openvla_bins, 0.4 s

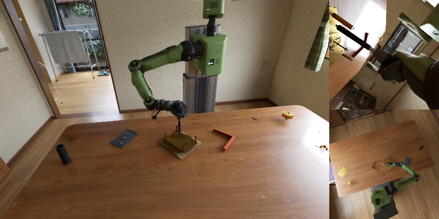R 114 27 912, 57 42 -70, 82 -30 48, 0, tips 34 65 102, 20 37 68, 5 36 68, -9 33 62. Base. Camera 1440, -6 -86 -51

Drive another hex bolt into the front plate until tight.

128 130 128 127 131 129 0 128 128 128 128 128 128 128 128 128 128 128 128 128 128 128
